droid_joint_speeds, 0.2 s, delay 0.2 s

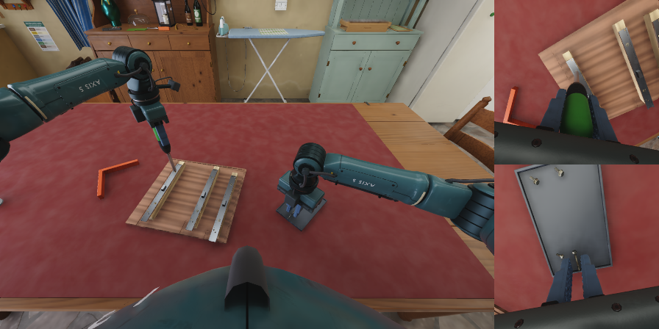R joints 61 38 -79 105 -114 89 110, 418 -139 30, 1 0 -100, -70 -71 -1, 14. L joints 89 37 -85 69 -92 93 -21, 574 255 181, 0 0 -100, -80 -60 0, 30. Torso joints 360. Base. Head 0 45. Camera 110 0 530, 71 0 -71, 0 -100 0

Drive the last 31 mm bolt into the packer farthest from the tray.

[0.08, 0.02, 0.05, 0.07, 0.09, 0.10, 0.03, 0.87, 0.02, -0.01, 0.13, -0.02, -0.04, 0.14, -0.01, 1.00, -0.051, 0.000, 0.000, 0.00, 0.00, 0.00]
